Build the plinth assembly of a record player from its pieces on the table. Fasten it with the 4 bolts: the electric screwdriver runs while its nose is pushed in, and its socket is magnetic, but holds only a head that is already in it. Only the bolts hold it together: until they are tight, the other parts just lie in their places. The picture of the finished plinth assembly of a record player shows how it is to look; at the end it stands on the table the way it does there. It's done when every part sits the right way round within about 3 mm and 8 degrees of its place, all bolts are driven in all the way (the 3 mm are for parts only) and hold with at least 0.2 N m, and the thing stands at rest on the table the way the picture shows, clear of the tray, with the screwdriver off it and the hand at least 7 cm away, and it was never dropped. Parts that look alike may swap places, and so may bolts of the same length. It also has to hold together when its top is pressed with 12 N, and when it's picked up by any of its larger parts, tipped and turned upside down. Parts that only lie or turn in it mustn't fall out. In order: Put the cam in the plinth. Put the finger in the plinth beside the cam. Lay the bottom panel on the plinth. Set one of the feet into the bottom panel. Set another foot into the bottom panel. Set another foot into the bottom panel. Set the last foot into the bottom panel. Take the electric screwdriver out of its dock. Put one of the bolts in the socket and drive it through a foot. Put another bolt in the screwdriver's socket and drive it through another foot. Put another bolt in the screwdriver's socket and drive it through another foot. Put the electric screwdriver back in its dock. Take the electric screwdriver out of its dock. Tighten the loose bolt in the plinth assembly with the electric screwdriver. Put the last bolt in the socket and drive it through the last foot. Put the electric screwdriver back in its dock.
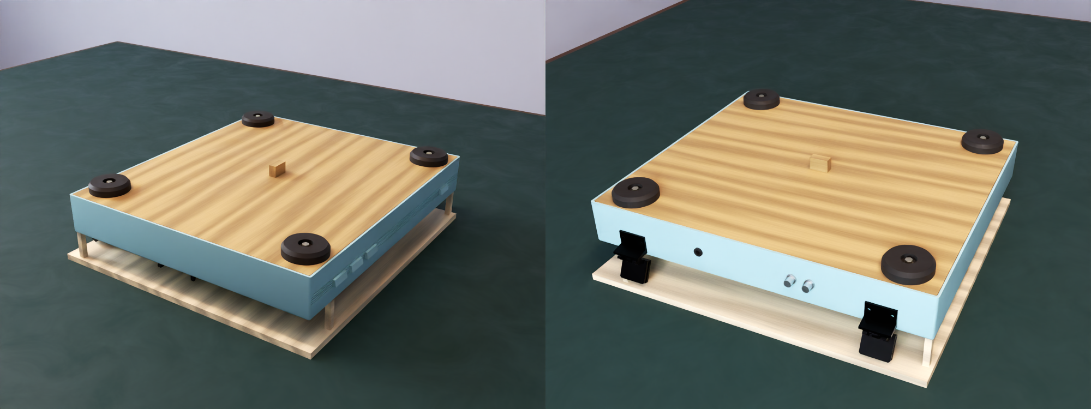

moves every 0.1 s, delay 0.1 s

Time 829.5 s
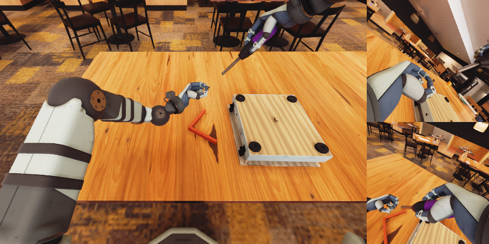C550 R551554362454588491494507600025t513516605i518553605m503554605r489548602e590526275 L526592361599488500500500400000t515467590i516457592m506464557r492465551e454553301 E500550

hold
Ri499491497
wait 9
Rt502521495
hold
hold
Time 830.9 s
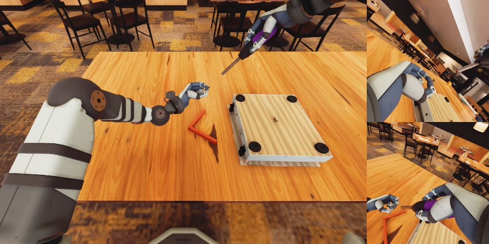C550 R551554362454588491494507600025t513516605i518553605m503554605r489548602e590526275 L526592361599488500500500400000t515467590i516457592m506464557r492465551e454553301 E500550

Rt501521495
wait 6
Rt500521495
hold
hold
hold
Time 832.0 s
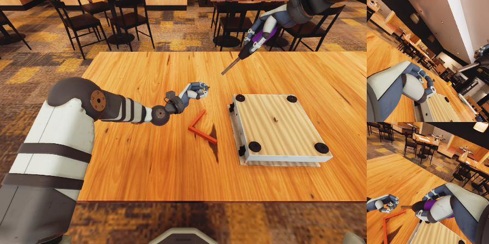C550 R551554362454588491494507600025t513516605i518553605m503554605r489548602e590526275 L526592361599488500500500400000t515467590i516457592m506464557r492465551e454553301 E500550

hold
R499499499
R497502501500498500500 L499499499500501500500
R495507503501495501500 L499499499501503499500
R493513505502491501500 L500500500501504499500
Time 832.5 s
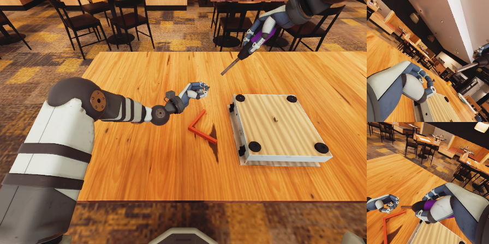C550 R550555362454588490492507599025t513516605i518553605m503554605r489548602e590526276 L526592362599488499499500400000t515467590i516457592m506464557r492465551e454553301 E500550

R491517507503489501500 L500500501502506498500
R490516506503490502500 L500499500502506498500
R491513503502492502500 L499499500502506498500
R492509500 L499499499502505499500
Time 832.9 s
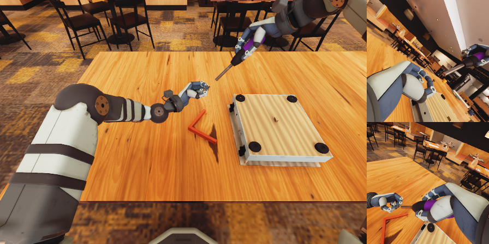C550 R547562365453587486478503597025t513516605i518553605m503554605r489548602e591531279 L527592362599485491491503400000t515467590i516457592m506464557r492465551e454557302 E500550

R493507498 L499499498502503499500
R495504497 L499498498501502499500
L499499499
hold
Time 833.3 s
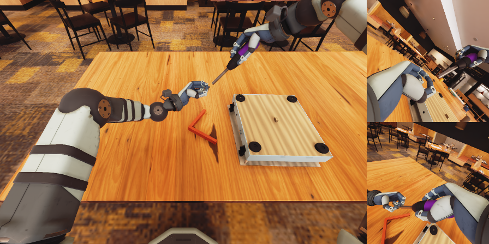C550 R545565365453587486476503597025t513516605i518553605m503554605r489548602e592533280 L527592362598484486487505401000t515467590i516457592m506464557r492465551e453560303 E500550

hold
hold
L499499498
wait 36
R502495499 L499500498500499500500
R505490499 L498500498500498501500
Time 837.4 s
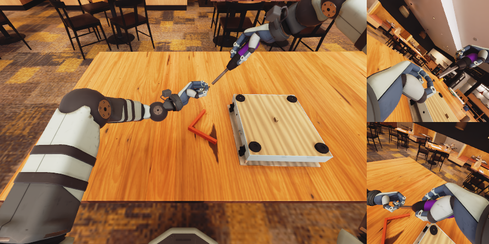C550 R545565365453587486476503597025t513516605i518553605m503554605r489548602e592533280 L527592362598484486487505401000t515467590i516457592m506464557r492465551e453561303 E500550

R509483497500503499500 L498499497499496501500
R512478493499507499500 L498498496498495501500
R510479490498510499500 L499497495498494501500e505486496
R507482489497511498500 L500497495498494502500
